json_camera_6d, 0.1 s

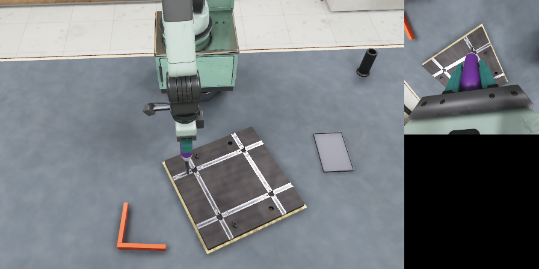R -43 21 1078, 0 58 81, -9 -81 58, 34. Camera 1071, 0 -58 -81
{"arm": {"position": [-0.043, 0.021, 1.078], "rotation": [-0.996, 0.072, -0.055, -0.090, -0.809, 0.581], "gripper": 0.034}}

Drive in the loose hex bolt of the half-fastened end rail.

{"arm": {"position": [-0.043, 0.023, 1.081], "rotation": [-0.996, 0.071, -0.055, -0.090, -0.809, 0.581], "gripper": 0.025}}
